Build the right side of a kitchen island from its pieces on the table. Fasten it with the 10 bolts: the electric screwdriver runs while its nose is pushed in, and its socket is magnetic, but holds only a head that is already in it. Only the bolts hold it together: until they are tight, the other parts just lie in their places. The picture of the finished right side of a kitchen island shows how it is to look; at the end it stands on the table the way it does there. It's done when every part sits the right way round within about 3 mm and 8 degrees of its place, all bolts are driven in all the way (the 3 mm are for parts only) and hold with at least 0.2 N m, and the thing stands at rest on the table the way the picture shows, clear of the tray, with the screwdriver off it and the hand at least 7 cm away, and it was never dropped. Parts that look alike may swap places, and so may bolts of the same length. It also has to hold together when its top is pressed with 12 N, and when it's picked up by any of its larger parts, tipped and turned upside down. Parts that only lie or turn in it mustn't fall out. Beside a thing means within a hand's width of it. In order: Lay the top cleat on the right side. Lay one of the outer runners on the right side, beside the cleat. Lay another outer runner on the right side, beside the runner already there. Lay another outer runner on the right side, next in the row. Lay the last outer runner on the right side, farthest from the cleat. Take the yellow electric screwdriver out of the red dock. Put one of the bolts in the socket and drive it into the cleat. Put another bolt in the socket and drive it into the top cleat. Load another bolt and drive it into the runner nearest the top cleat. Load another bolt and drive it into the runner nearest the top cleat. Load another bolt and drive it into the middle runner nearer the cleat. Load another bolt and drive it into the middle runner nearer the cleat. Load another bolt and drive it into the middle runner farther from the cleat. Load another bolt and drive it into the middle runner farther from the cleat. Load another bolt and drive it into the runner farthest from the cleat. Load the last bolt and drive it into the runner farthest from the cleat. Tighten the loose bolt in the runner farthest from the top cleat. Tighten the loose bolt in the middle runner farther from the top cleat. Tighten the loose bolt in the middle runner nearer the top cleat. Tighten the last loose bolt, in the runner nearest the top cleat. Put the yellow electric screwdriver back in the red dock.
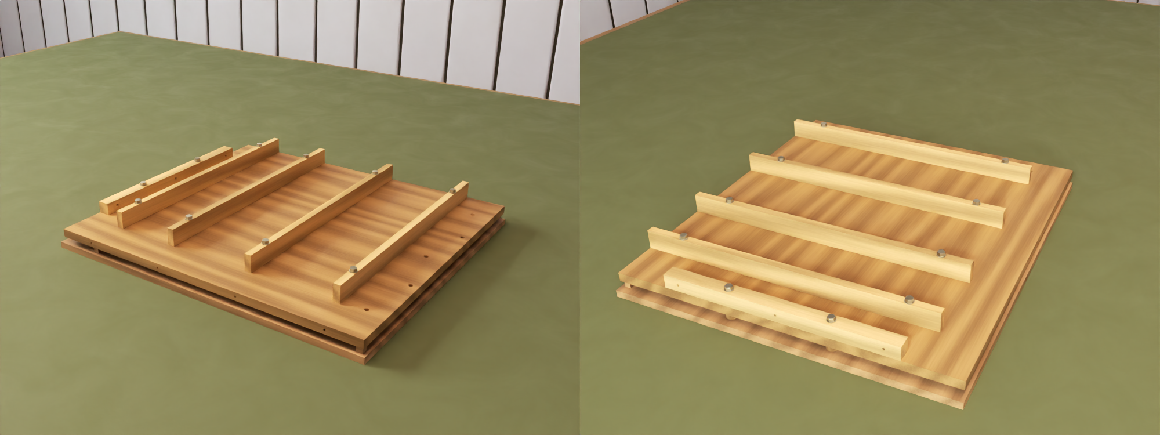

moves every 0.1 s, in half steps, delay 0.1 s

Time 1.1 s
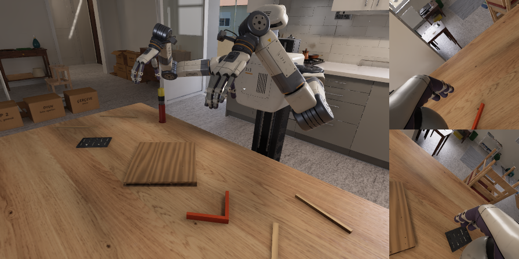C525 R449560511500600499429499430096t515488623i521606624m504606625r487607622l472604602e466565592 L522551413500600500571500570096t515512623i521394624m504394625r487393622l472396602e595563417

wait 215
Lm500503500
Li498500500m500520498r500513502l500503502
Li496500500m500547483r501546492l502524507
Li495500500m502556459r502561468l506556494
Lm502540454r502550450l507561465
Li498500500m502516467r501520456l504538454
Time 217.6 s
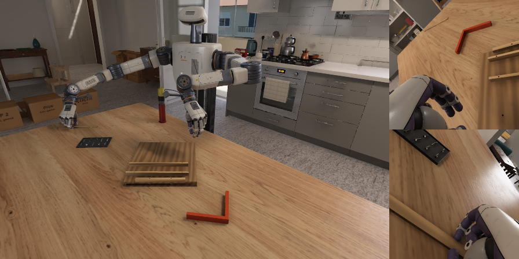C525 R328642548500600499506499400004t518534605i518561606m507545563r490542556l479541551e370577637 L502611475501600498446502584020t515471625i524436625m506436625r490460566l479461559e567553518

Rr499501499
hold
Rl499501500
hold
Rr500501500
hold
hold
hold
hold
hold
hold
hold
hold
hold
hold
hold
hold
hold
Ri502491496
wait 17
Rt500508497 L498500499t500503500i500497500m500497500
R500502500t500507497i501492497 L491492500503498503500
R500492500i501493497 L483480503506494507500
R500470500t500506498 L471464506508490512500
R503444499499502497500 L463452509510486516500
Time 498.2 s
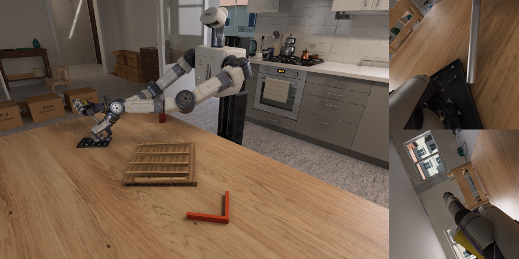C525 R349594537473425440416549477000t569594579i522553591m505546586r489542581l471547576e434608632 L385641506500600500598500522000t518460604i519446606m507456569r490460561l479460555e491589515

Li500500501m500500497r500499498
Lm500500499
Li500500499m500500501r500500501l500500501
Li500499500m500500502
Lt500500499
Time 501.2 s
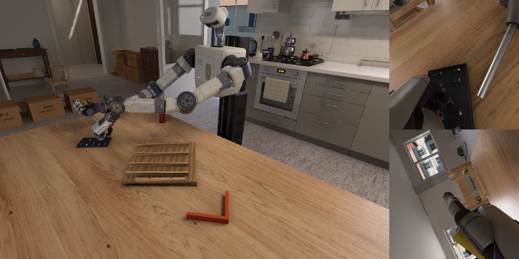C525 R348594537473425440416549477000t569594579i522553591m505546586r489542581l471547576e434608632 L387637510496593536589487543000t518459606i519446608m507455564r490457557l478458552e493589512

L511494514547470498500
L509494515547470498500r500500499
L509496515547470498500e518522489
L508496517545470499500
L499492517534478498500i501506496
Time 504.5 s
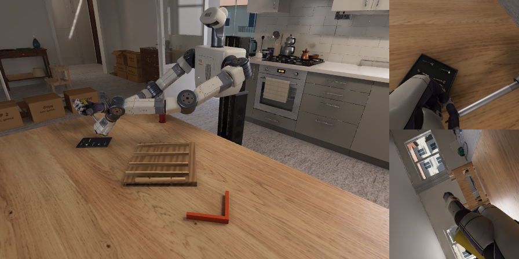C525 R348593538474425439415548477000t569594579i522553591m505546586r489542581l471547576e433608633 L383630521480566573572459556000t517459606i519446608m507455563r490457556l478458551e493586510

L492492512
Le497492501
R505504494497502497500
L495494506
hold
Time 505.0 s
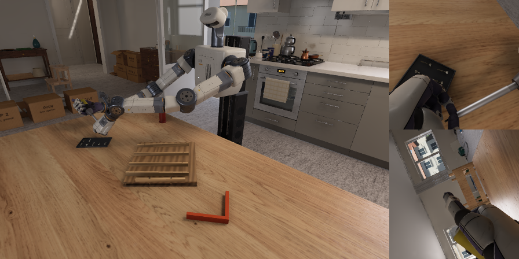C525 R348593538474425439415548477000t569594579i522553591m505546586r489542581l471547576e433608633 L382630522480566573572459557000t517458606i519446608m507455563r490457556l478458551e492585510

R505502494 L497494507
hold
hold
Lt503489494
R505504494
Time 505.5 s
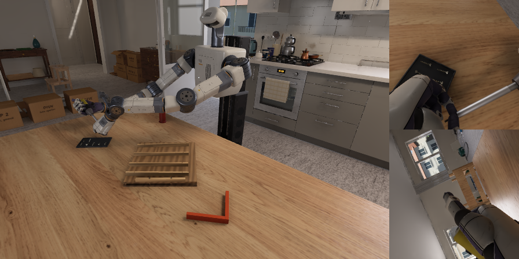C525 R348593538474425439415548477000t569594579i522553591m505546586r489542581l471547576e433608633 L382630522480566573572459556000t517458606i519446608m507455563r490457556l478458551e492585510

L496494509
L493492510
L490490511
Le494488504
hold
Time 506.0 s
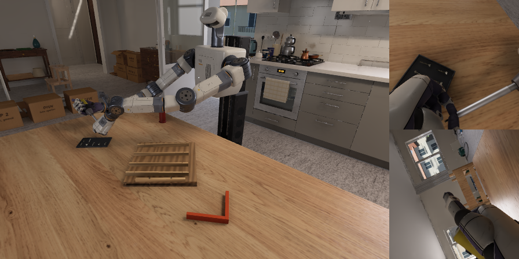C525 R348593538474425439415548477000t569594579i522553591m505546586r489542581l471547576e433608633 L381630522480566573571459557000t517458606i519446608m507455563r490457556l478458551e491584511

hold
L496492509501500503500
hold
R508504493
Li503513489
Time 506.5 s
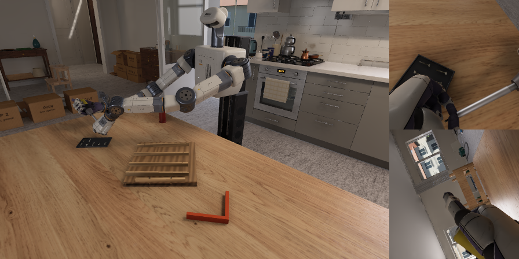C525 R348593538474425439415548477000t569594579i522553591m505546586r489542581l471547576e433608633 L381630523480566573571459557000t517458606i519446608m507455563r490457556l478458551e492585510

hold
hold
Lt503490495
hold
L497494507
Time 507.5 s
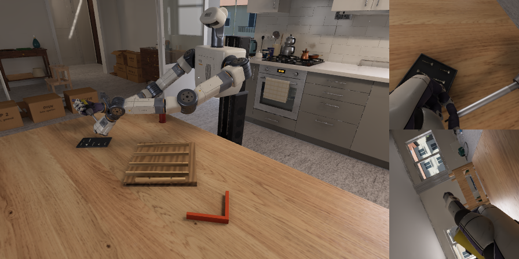C525 R348594537473425439415548477000t569594579i522553591m505546586r489542581l471547576e433608633 L383630521480565573572459556000t517458606i519446608m507455563r490457556l478458551e494586508

L508502493
L508504493
Ri500497495 L507506494
L507506494
L506506496
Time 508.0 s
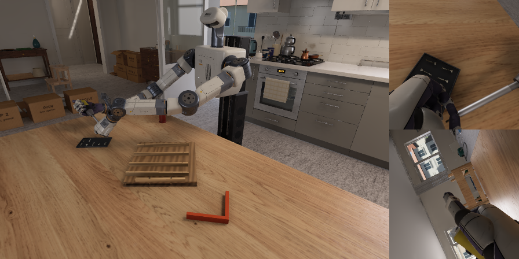C525 R349594537472425440416549477000t568594579i522553591m505545586r489542581l471547576e434609632 L384631520480565573572460556000t519459606i519446608m507455563r490457556l478458551e495587507

L506506496
L505504498t500490495
L503500499
Li503513489
hold
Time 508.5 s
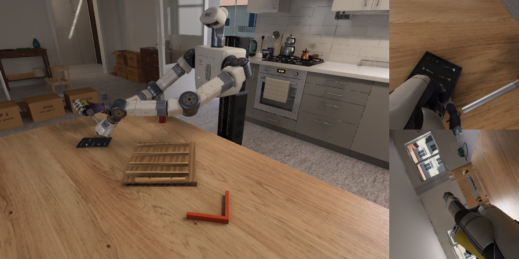C525 R348594537472425440416549477000t568594579i522553591m505545586r489542581l471547576e434609632 L385631519480565573572459556000t519459606i519446608m507455563r490457556l478458551e496588506

hold
hold
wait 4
Li503514489
L500496500
L499494502
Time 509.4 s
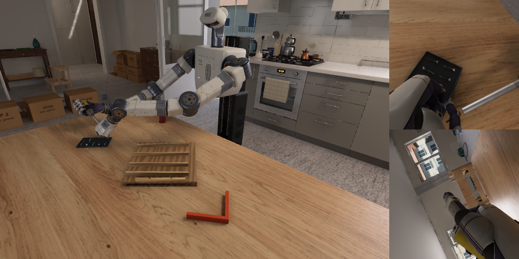C525 R348594537473425440416549477000t568594579i522553591m505545586r489542581l471547576e434609632 L385631519480565573572459556000t519459606i519447608m507455563r490457556l478458551e496588506

L497492501
L497494503
L497494503
L496496505
L494494508
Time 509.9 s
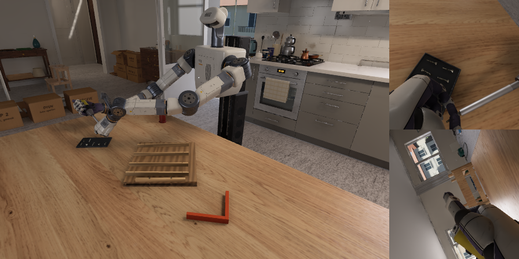C525 R348594537473425440416549477000t568594579i522553591m505545586r489542581l471547576e434609632 L384630520480565573572459556000t519459606i519447608m507455563r490457556l478458551e495587506

R501498498 L490494511t500490495
L489492515t500490495
L489490515
L490490513
L490490513i503514488e490482507
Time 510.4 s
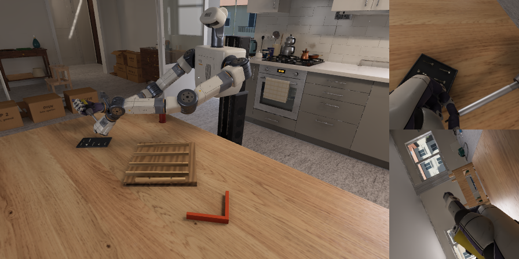C525 R348593538473425440415548477000t569594579i522553591m505545586r489542581l471547576e433608633 L383630521480565573572459557000t517459606i519446608m507455563r490457556l478458551e493586508

hold
hold
hold
hold
hold
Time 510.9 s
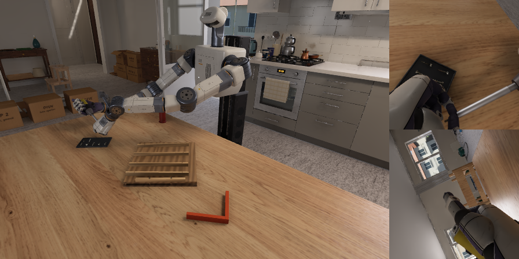C525 R348593538473425439415548477000t569594579i522553591m505545586r489542581l471547576e433607633 L382629522480565573572459557000t517458606i519446608m507455563r490457556l478458551e493584509

Lt502491496
hold
hold
hold
hold
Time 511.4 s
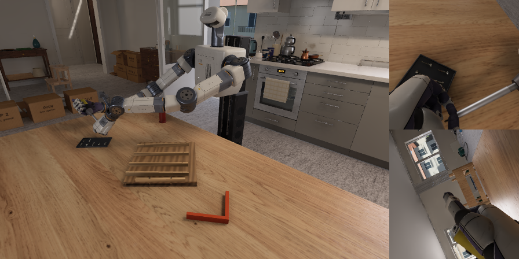C525 R348593538474425439415548477000t569594579i522553591m505545586r489542581l471547576e433607633 L382629522480565573571459557000t517458606i519446608m507455563r490457556l478458551e493584509

Lt502493497i503513490
Li503512490l501501500
Lt502494498i503511491m500500501r500500501
L500494504t501497499i502507495m499500500r500499500
L504496500t501498500i501505497r500500501
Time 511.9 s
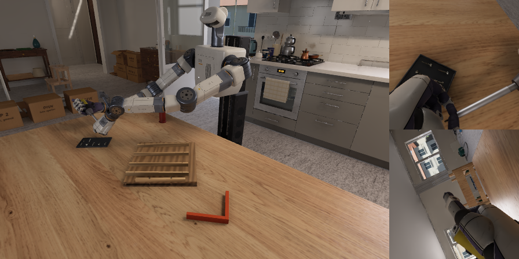C525 R348593538474425439415548477000t569594579i522553591m505545586r489542581l471547576e433607633 L382629522480565573572459557000t517459606i519446608m506455563r490457557l478459551e493584508

L506498496t501498499m500500502l500500501
L506500496t500499499i500503498m500500501
L505498498t500499500i500501500l501500500
L503498497t500501500i500499500m500500499r500500499l500500499
L503498497t500504500i500496500
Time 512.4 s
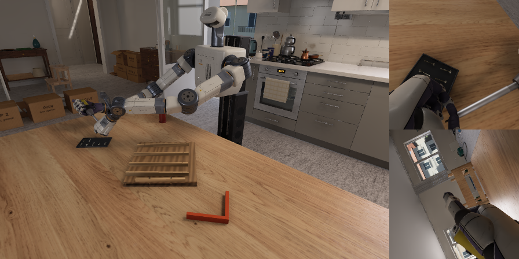C525 R348594537473425440416549477000t569594579i522553591m505545586r489542581l471547576e434608632 L384629521480565573572459556000t517459607i519446608m506455564r490457557l478459552e495586506

L505498494t500507500i500493499m500500501r500500501l500500501
L509494486t500507500i499493500m500501505r500501504
L508490482i499495500m500501507l501502505
L507492485i499499500m500501507l500501503
Lm500500505r500502504
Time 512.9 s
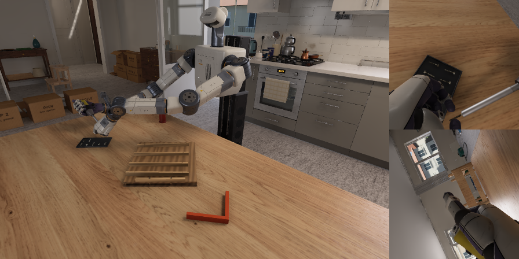C525 R349594537473425440416549477000t569594579i522553591m505545586r489542581l471547576e434608632 L385628518479565573572460557004t517467606i518438608m506457570r490458561l478460555e496586504

Lm500500502l501501503
Lm500500502r500502503
Lr500500502l501501503
Lr500500502
Ll500500501
Ll500500501
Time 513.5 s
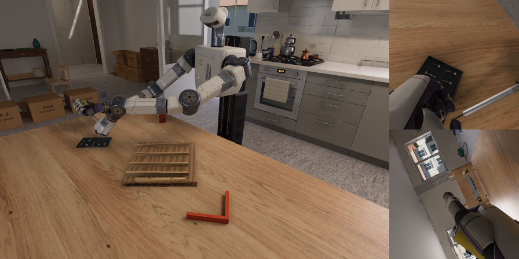C525 R348594537473425440416549477000t569594579i522553591m505545586r489542581l471547576e434608632 L385628518480565573572459556004t517467606i518438608m506457574r490460566l479461559e496586504

hold
hold
hold
hold
hold
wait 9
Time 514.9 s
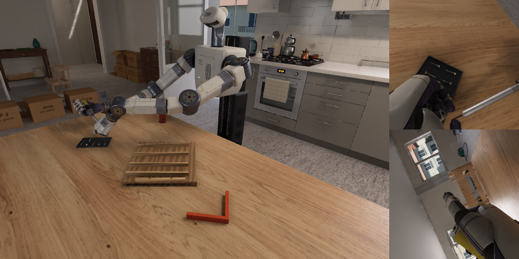C525 R348594537473425440416549477000t569594579i522553591m505545586r489542581l471547576e434608632 L385628518480565573572459556004t517467606i518438608m506457574r490460566l479461559e496586504

hold
hold
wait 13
R501496498500498500500 L501498498
R510488487505496509500 L507488485498500499500
R523476475510492520500 L512480470494502499500
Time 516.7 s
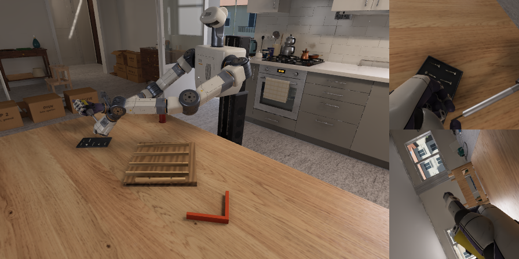C525 R349594536474425439415548477000t569594579i522553591m505545586r489542581l471547576e433608632 L385628517480566573572459556004t517467606i518438608m506457574r490460566l479461559e496585504

R539462459518488533500 L518478460479504497500
R549450448521486541500 L521488459466506493500
R555442437523484546500 L522492462456506491500
R557438434524482548500 L522494462451508491500
R558436432526482549500 L523496464451508491500
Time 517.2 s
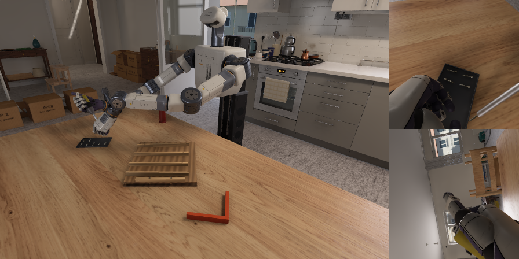C525 R362583523506433426406522472000t569594579i522553591m505545586r489542581l471547576e428600630 L390625507486584553573472563004t517467606i518438608m506457574r490460566l479461559e498581498

R558436432526482549500 L523496464451508491500
R558438432526482549500 L523498464451508491500t501498499i501503499r500499499l500500499
R557440434524482548500 L523498464451508491500t501495498i501505498m500500497r500500497l500500498
R556444436525482547500 L521500468454508490500t501494497i501506497r500500497l501500497e504480486
R552446440522484543500e479424468 L521500474459508492500t500501501i500499501m500500501r500500501l500500501
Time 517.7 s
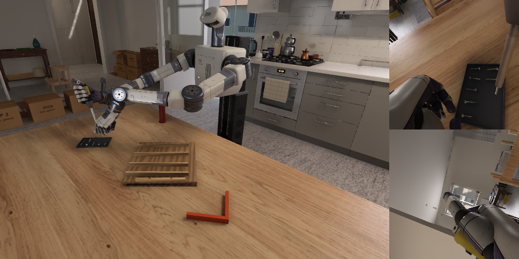C525 R377570507541458419409491459000t568594579i522553591m505545586r489542581l471547576e422585623 L396625497496598517576492565000t518463605i519443606m506457571r490460563l479461558e500577494

R540456452519488535500 L516500479468506494500i499497502m500500502r500500502
R528466469513492524500 L511498485478504496500l500500502
R516482485509496513500 L506500492488502497500m500499501r500500501
hold
R500498500
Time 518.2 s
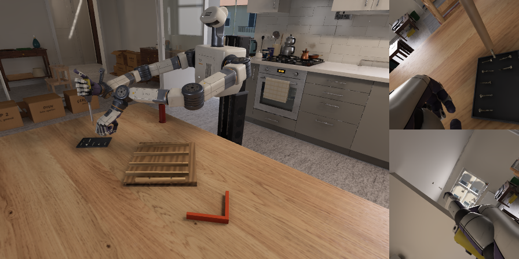C525 R383563499552474418415479452000t568594579i522553591m505545586r489542581l471547576e419575619 L399625493500600500578500563003t518466607i518440608m506456574r490460566l479461559e500575493

hold
hold
R500498500501500503500
R500498500 B499503504
B497512517
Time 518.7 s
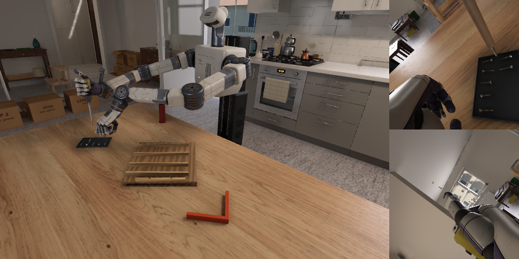C525 R384564499552475419415478452000t568594579i522553591m505545586r489542581l471547576e420575619 L399626493500600500577500563003t518466607i518440608m506456574r490460566l479461559e501575493

B495526535
B494536550
R513496486 B495539554
B497534547
B499522529
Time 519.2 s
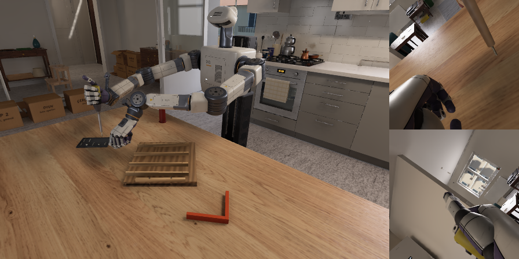C525 R415563462565475428424478439000t568594579i522553591m505545586r489542581l471547576e431575587 L431626458499600500566500575003t518466607i518440608m506456574r490460566l479461559e530575475

B500510514
B500512518
B500524534
B500536550
B502540554
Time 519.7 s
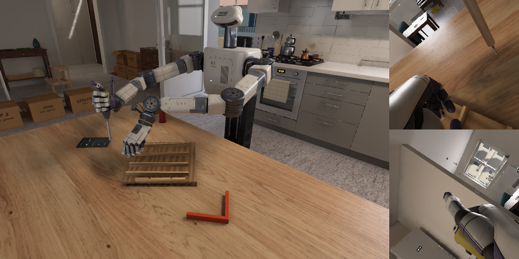C525 R434564443571475435430478432000t568594579i522553591m505545586r489542581l471547576e439575567 L451625440500600499559500581003t518466607i518440608m506456574r490460566l479461559e550575466

B503534546
L494498508 B502521528
hold
hold
hold
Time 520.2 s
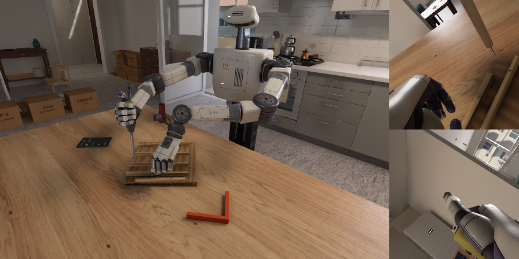C525 R455563424577475441436478426000t568594579i522553591m505545586r489542581l471547576e448575549 L472625423500600500551500586003t518466607i518440608m506456574r490460566l479461559e568575458

hold
hold
hold
hold
hold
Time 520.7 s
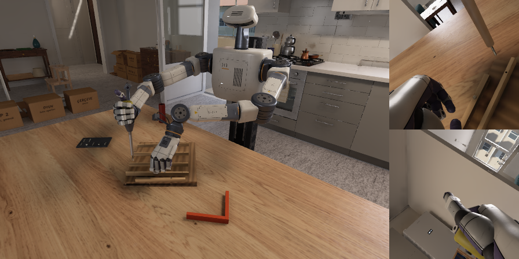C525 R455563424577475441437478426000t568594579i522553591m505545586r489542581l471547576e448575549 L472625423500600500551500586003t518466607i518440608m506456574r490460566l479461559e567575458

hold
hold
hold
hold
R500502500 L500502500
R502518501 L500510500
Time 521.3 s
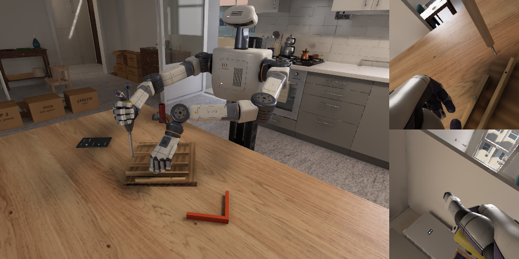C525 R455564424577475441436478426000t568594579i522553591m505545586r489542581l471547576e448575549 L472625423500600500551500586003t518466607i518440608m506456574r490460566l479461559e567575458

R502536501 L501520498
R500542500 L500524500
R498534499 L500522500
R500520500 L500514500
R502512501
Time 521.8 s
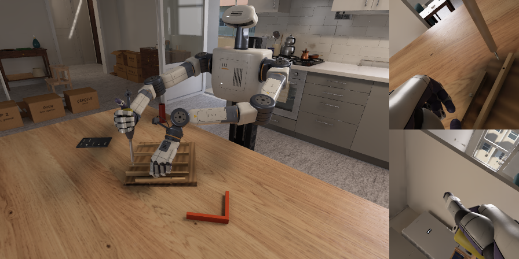C525 R455572424577475441436478426000t568594579i522553591m505545586r489542581l471547576e450579548 L472630423500600500551500586003t518466607i518440608m506456574r490460566l479461559e567577459

R502506501 L502500501
R501506498
R501506498
R501506498
hold
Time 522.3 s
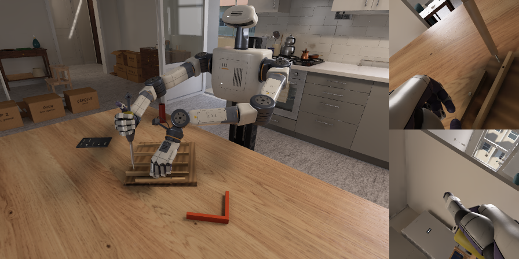C525 R455574424577475441437478426000t568594579i522553591m505545586r489542581l471547576e451580547 L472630423500600500551500586003t518466607i518440608m506456574r490460566l479461559e567577459

hold
hold
hold
hold
hold
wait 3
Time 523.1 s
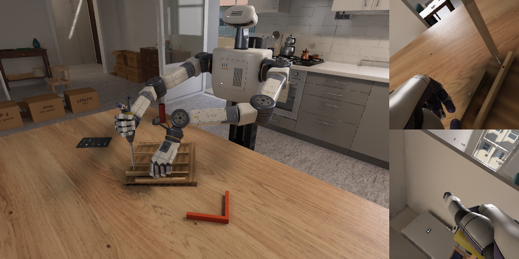C525 R455574424577475441436478426000t568594579i522553591m505545586r489542581l471547576e451580547 L472630423500600500551500586003t518466607i518440608m506456574r490460566l479461559e567577459

hold
hold
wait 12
R501502503
R500506504
R499508506
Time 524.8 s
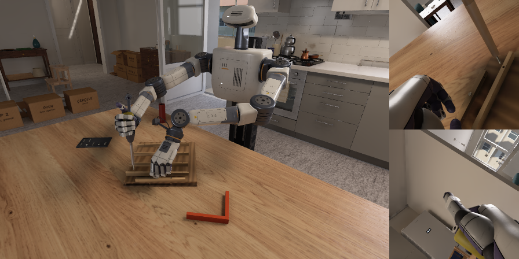C525 R455575424577475441436478426000t568594579i522553591m505545586r489542581l471547576e451580547 L472630423500600500551500586003t518466607i518440608m506456574r490460566l479461559e567577459

R498508504
R499508502
R502506501
R502504501
R502504501
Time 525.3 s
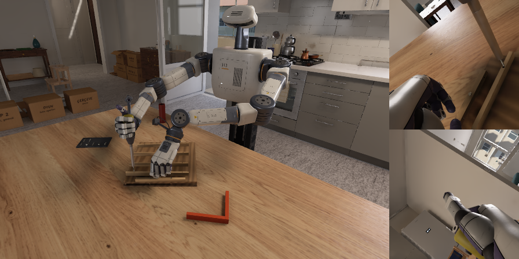C525 R455577424577475441437478426000t568594579i522553591m505545586r489542581l471547576e451581547 L472630423500600500551500586003t518466607i518440608m506456574r490460566l479461559e567577459

R500504500
R501504498
R501504498
hold
hold
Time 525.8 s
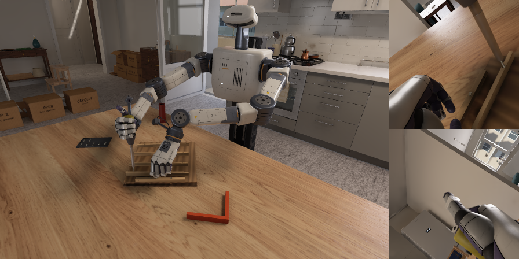C525 R455577424577475441437478426000t568594579i522553591m505545586r489542581l471547576e452581547 L472630423500600500551500586003t518466607i518440608m506456574r490460566l479461559e567577459

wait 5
R500500500
R500496500
R500492500
R500486500
R500484500
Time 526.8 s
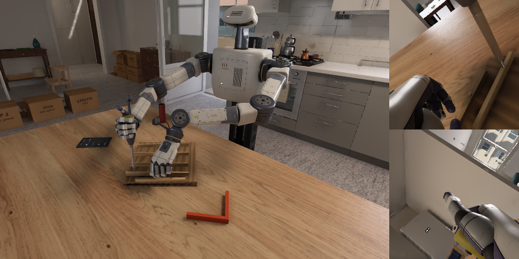C525 R455577424577475441437478426000t568594579i522553591m505545586r489542581l471547576e451581547 L472630423500600500551500586003t518466607i518440608m506456574r490460566l479461559e567577459

R501484503
R501490503
hold
hold
hold
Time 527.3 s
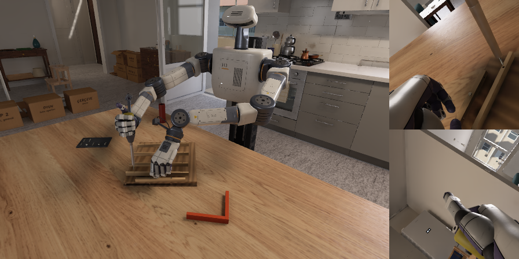C525 R455575424577475441436478426000t568594579i522553591m505545586r489542581l471547576e451580548 L472630423500600500551500586003t518466607i518440608m506456574r490460566l479461559e567577459

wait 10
R500500500
R500502500
R501504498
R503506499
R502506501
